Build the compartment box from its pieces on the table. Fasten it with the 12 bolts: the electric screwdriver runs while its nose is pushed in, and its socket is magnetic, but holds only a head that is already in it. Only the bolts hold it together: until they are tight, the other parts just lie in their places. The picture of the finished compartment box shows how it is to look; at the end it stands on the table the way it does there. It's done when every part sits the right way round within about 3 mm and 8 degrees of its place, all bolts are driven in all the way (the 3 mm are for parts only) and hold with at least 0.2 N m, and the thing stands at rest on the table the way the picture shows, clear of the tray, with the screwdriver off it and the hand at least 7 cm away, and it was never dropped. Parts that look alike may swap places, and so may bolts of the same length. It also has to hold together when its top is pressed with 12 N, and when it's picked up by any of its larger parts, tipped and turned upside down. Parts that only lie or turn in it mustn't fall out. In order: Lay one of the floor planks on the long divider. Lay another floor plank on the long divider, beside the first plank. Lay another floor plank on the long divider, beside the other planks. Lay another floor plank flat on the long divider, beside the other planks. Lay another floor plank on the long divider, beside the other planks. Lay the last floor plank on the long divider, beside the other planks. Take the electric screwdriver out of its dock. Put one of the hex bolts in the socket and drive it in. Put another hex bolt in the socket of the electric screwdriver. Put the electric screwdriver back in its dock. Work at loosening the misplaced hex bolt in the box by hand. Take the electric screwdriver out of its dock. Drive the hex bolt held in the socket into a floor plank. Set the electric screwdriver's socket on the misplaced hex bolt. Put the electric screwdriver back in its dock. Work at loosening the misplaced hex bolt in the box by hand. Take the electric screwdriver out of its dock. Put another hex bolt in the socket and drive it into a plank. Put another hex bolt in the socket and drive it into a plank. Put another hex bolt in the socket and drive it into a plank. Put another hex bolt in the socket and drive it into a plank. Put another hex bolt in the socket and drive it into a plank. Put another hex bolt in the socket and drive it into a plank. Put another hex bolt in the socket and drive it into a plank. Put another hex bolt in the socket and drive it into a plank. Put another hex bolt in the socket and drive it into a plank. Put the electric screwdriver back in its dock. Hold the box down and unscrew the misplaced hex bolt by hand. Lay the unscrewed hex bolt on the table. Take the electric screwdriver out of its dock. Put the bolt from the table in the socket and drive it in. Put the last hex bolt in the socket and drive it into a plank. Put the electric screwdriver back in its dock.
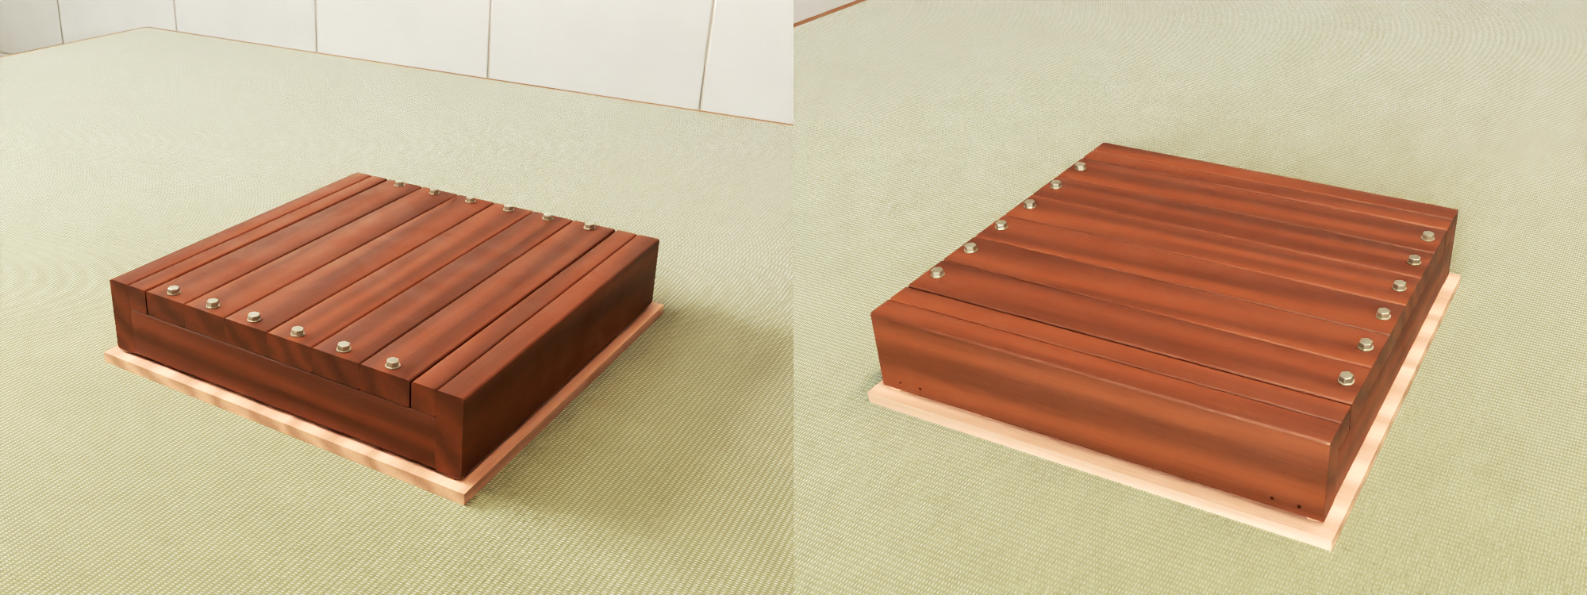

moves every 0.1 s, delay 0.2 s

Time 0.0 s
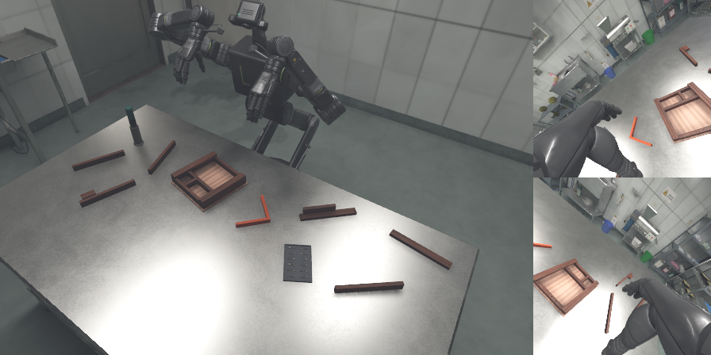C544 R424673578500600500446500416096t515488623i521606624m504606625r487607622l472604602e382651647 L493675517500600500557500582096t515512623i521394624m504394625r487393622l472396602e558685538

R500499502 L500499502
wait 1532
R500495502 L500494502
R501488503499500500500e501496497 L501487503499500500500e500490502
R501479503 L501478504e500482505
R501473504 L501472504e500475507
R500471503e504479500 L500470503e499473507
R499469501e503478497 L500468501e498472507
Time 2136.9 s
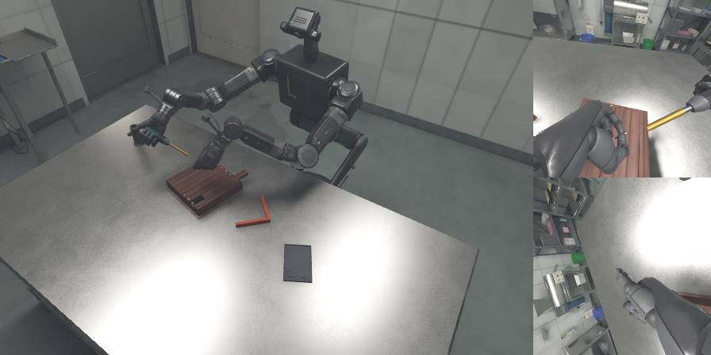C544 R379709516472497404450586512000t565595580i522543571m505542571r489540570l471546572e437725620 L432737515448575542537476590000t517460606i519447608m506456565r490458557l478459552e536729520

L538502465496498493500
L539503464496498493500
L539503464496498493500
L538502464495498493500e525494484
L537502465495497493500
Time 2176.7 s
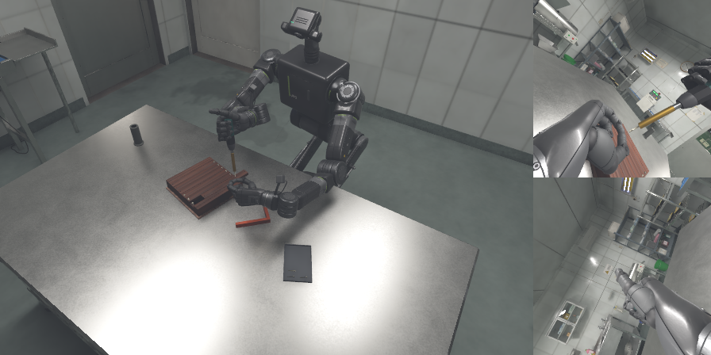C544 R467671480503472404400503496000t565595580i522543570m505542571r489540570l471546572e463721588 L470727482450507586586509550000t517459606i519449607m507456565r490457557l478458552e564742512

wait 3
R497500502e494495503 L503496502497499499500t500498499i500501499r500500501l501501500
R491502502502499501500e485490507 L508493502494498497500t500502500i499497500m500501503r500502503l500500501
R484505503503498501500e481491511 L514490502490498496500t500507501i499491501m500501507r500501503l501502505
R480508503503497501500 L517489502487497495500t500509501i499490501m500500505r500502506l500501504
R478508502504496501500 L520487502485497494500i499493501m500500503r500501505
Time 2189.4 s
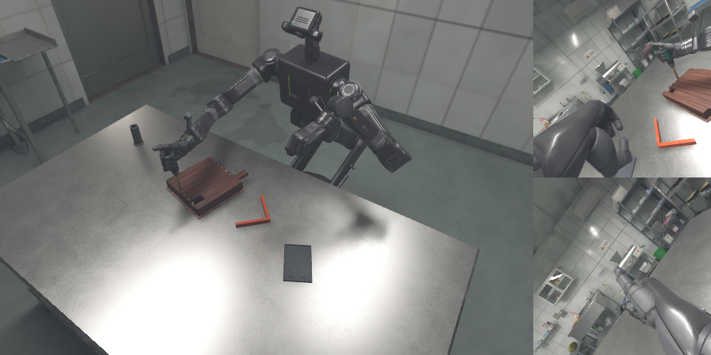C544 R417711483528494404404498472000t565595580i522543570m505542570r489540570l471546572e444727610 L524700483475595483580531551005t517468606i518438608m506457574r490460566l479461560e616712501

R499505502
R499506501
hold
hold
R499506502
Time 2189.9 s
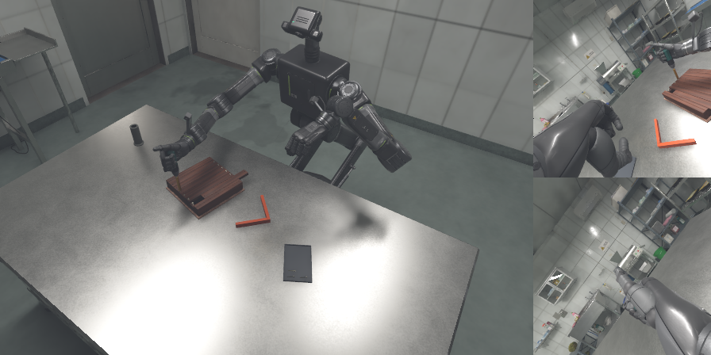C544 R417711483528494404404498472000t565595580i522543570m505542570r489540570l471546572e444728610 L524700483475595483580531551005t517468606i518438608m506457574r490460566l479461560e616712501

hold
hold
hold
R498506502
R498507502
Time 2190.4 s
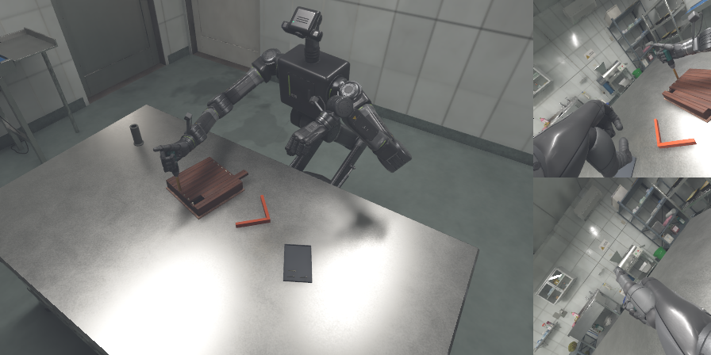C544 R417711483528495404404498472000t565595580i522543570m505542570r489540570l471546572e444728610 L524700483475595483580531551005t517468606i518438608m506457574r490460566l479461560e615712501

hold
hold
hold
hold
R499507501
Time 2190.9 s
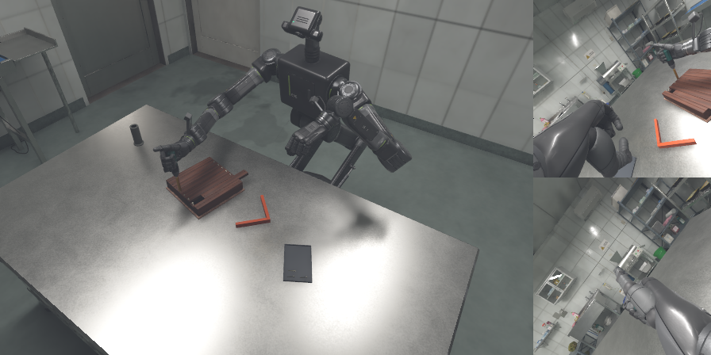C544 R417712483529495404404498472000t565595580i522543570m505542570r489540570l471546572e444728610 L524700483475595483580531551005t517468606i518438608m506457574r490460566l479461560e615712501

hold
hold
hold
hold
hold
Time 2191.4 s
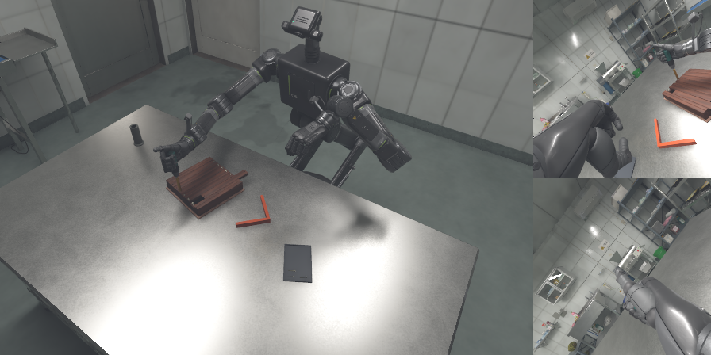C544 R417712483528495404404498472000t565595580i522543570m505542570r489540570l471546572e444728610 L524700483475595483580531551005t517468606i518438608m506457574r490460566l479461560e615712501

hold
R499507502
hold
hold
hold
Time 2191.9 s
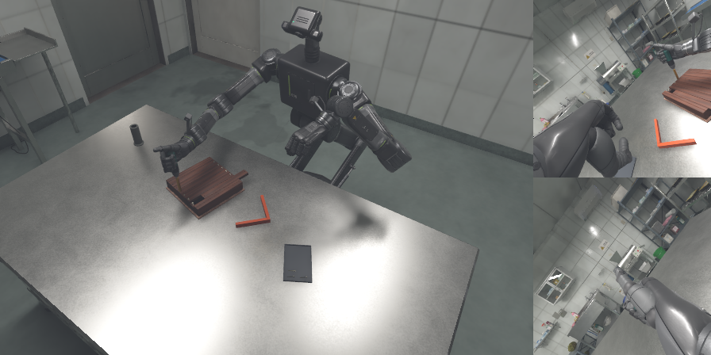C544 R417712483528495404404498472000t566595580i522543570m505542570r489540570l471546572e444728610 L524700483475595483580531551005t517468606i518438608m506457574r490460566l479461560e615712501

hold
R498507502
hold
hold
R499507502
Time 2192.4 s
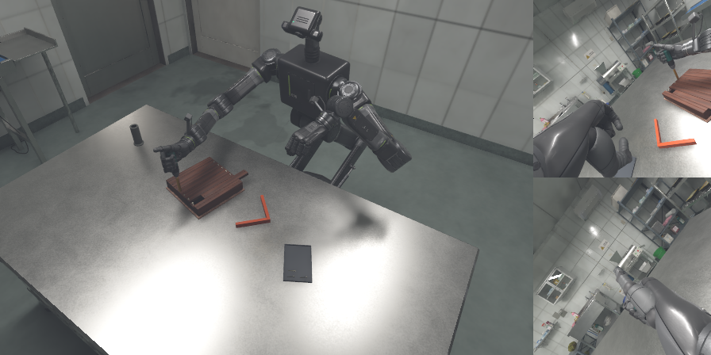C544 R417712483528495404404498472000t566595580i522543570m505542570r489540570l471546572e444728610 L524700483475595483580531551005t517468606i518438608m506457574r490460566l479461560e615712501

hold
R499507501
hold
hold
R499507502
